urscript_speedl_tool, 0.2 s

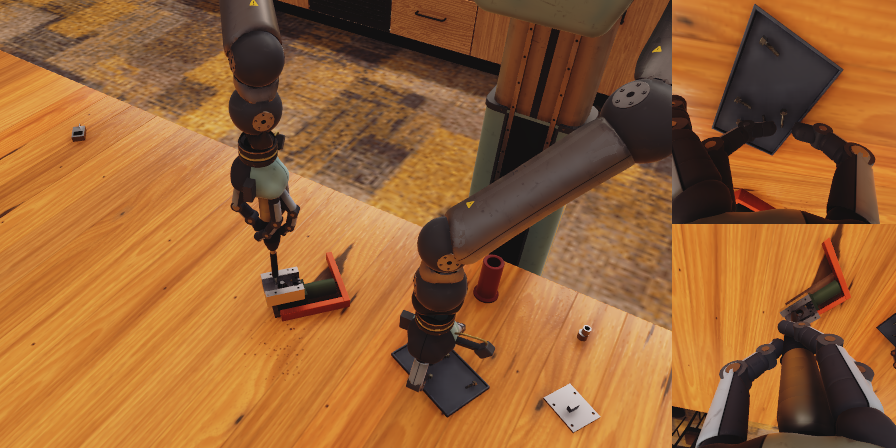R -124 719 763, -4 100 2, 97 5 -22, 25, tips 0 -7 144, 23 3 147, 0 36 145, -23 1 146. L 155 896 590, 2 100 5, -48 5 -88, 16, tips 0 18 129, 23 -102 129, 0 -16 131, -23 -102 129. Base. Camera 1679, 0 69 73, 100 0 0

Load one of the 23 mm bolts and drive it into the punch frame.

speedl(in_tool([-0.002, -0.001, 0.001, 0.00, 0.00, 0.00]), a=5) # right
rq_move(233) # right
set_thumb([0.000, 0.000, 0.000]) # right
set_index([0.000, -0.006, -0.001]) # right
set_middle([0.000, 0.000, 0.000]) # right
set_ring([0.000, 0.000, 0.000]) # right
speedl(in_tool([0.000, 0.000, 0.000, 0.00, 0.00, 0.00]), a=5) # left
rq_move(223) # left
set_thumb([0.000, 0.000, 0.000]) # left
set_index([0.000, 0.000, 0.000]) # left
set_middle([0.000, 0.000, 0.000]) # left
set_ring([0.000, 0.000, 0.000]) # left
set_base([0.000, 0.000, 0.00])
